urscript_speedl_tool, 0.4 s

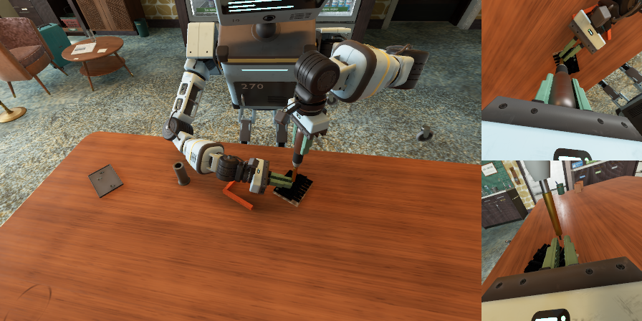R 126 620 449, 96 21 -17, -17 0 -99, 11. L 142 443 446, -1 100 0, -36 -1 93, 34. Base. Camera 717, -4 74 67, 100 5 0

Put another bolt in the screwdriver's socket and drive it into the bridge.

speedl(in_tool([0.002, -0.001, -0.165, -0.01, -0.10, 0.14]), a=5) # right
rq_move(230) # right
speedl(in_tool([-0.004, 0.014, 0.005, 0.00, 0.00, 0.00]), a=5) # left
rq_move(255) # left
set_base([0.000, 0.000, 0.000])
